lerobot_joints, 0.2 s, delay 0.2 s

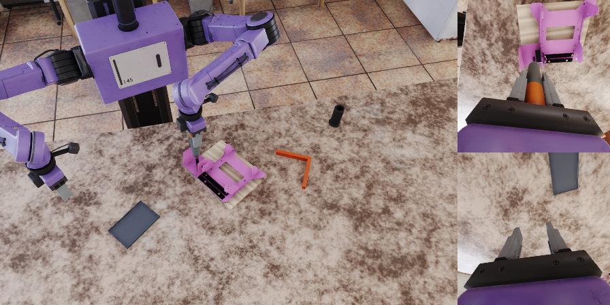R joints 134 69 57 104 67 118 -120, 471 -358 983, 0 0 -100, 93 37 0, 50. L joints 118 31 75 106 82 101 136, 446 66 957, 2 0 -100, 99 11 1, 30. Torso joints 656. Base. Camera 1162 -136 1932, -52 24 -82, 41 91 0
{"right_j1.pos": 134.4, "right_j2.pos": 68.7, "right_j3.pos": 57.4, "right_j4.pos": 103.8, "right_j5.pos": 66.9, "right_j6.pos": 118.1, "right_j7.pos": -120.3, "right_grip.pos": 53, "left_j1.pos": 118.2, "left_j2.pos": 31.3, "left_j3.pos": 74.9, "left_j4.pos": 106.1, "left_j5.pos": 81.7, "left_j6.pos": 100.9, "left_j7.pos": 135.9, "left_grip.pos": 31, "t1.pos": 655.7, "forward.pos": 0.0, "left.pos": 0.0, "turn_left.pos": 0.0}

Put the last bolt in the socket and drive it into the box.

{"right_j1.pos": 134.4, "right_j2.pos": 68.7, "right_j3.pos": 57.4, "right_j4.pos": 103.8, "right_j5.pos": 66.9, "right_j6.pos": 118.1, "right_j7.pos": -120.3, "right_grip.pos": 53, "left_j1.pos": 118.2, "left_j2.pos": 31.1, "left_j3.pos": 75.0, "left_j4.pos": 105.8, "left_j5.pos": 82.0, "left_j6.pos": 101.1, "left_j7.pos": 135.7, "left_grip.pos": 0, "t1.pos": 655.6, "forward.pos": 0.1, "left.pos": 0.0, "turn_left.pos": 0.0}
